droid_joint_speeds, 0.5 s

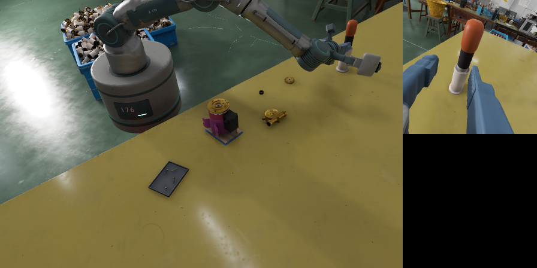R joints -69 64 63 87 59 57, 117 826 131, -66 66 -35, 70 71 1, 56. Torso joints 109. Base. Camera 1142 394 781, -70 -10 -71, -1 99 -13

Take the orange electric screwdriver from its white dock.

[-0.01, 0.01, -0.03, 0.00, -0.01, 0.02, 0.38, 0.000, 0.000, 0.000, 0.000]
